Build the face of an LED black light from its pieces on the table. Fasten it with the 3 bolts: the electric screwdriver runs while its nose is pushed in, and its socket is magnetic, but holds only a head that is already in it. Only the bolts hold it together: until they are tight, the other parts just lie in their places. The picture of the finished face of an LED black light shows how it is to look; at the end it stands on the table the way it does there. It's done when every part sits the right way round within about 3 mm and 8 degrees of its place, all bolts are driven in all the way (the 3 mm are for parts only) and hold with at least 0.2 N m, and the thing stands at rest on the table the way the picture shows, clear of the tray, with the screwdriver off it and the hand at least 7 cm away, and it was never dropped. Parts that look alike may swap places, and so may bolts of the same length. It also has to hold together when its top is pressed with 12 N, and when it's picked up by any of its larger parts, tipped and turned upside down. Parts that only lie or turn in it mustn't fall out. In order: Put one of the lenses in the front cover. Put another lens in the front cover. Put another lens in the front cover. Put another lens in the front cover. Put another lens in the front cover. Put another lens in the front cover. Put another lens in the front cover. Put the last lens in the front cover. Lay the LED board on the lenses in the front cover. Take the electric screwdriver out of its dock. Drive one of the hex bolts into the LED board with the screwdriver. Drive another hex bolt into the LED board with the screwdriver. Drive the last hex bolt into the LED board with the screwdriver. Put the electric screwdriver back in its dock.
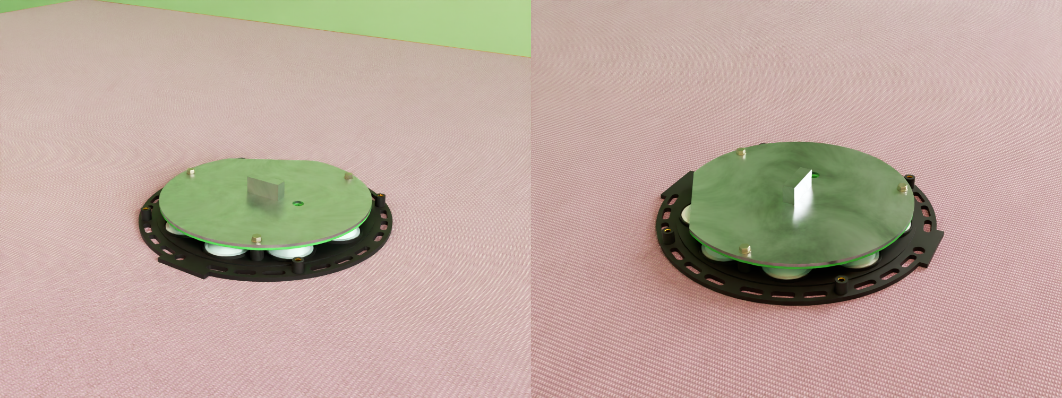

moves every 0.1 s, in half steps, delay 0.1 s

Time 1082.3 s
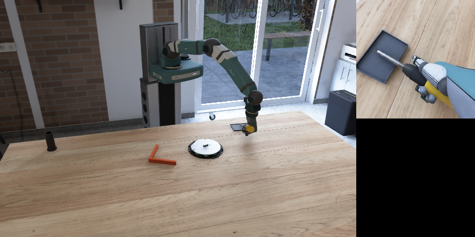C526 R580697596435575512575566496000t564596579i522532572m504529569e543592642

R490498509500508500500
R487496499500512500500
R489500495500510500500
R494504498
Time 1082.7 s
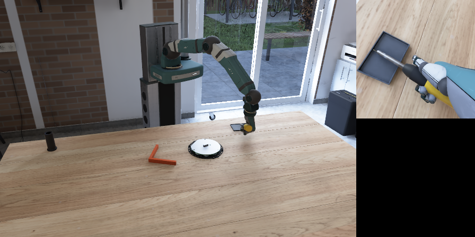C526 R578697597435574517574566491000t564596579i522532572m504529569e542589642

R498504499500502500500
hold
hold
R500498500
hold
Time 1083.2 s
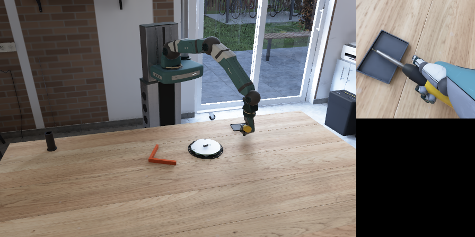C526 R578698597435574518574567491000t564596579i522532572m504529569e542589642

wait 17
R499498502
R498500504
R500500506
R500498506
hold
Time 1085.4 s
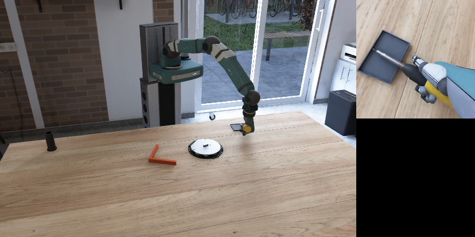C526 R578698598435574518574567490000t564596579i522532572m504529569e542588642

hold
hold
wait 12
R501500503
hold
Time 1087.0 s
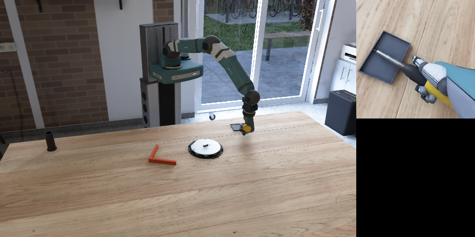C526 R578698598435574518574567490000t564596579i522532572m504529569e542588642

R500498504
R500498504
R500500504
hold
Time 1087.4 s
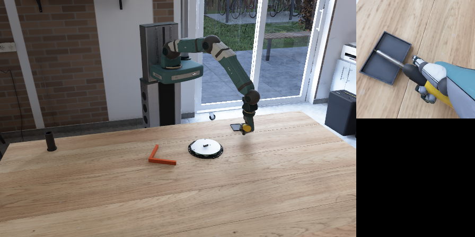C526 R578698599435574518574567490000t564596579i522532572m504529569e542588643

R501500498
R500500494
R502498490
R503494488
R501494492
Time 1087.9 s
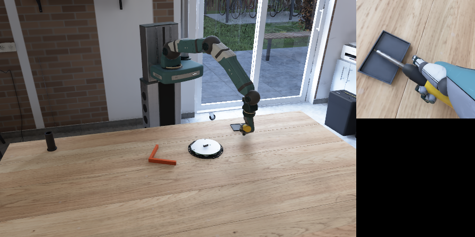C526 R578698597435574518574567491000t564596579i522532572m504529569e542589642

R502496496
hold
hold
hold
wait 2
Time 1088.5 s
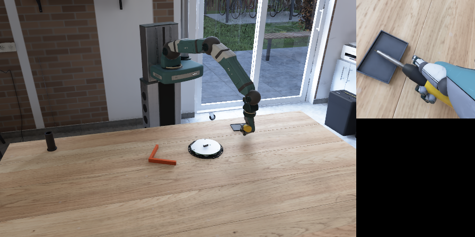C526 R578698597435574517574567490000t564596579i522532572m504529569e542589642

hold
hold
hold
hold
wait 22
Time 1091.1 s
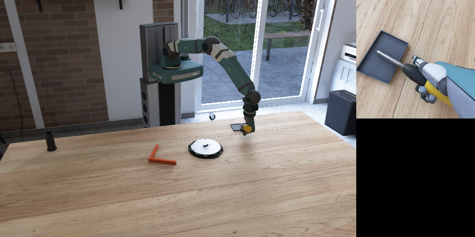C526 R578697596435574517574567490000t564596579i522532572m504529569e542589642

hold
hold
hold
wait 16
R498494499
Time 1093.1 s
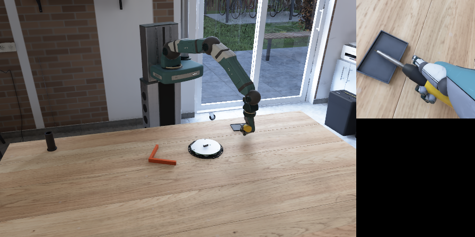C526 R578697596435574517574567490000t564596579i522532572m504529569e542589642

R497488501
R500472500
R500454496499500497500
R497436481492496492500
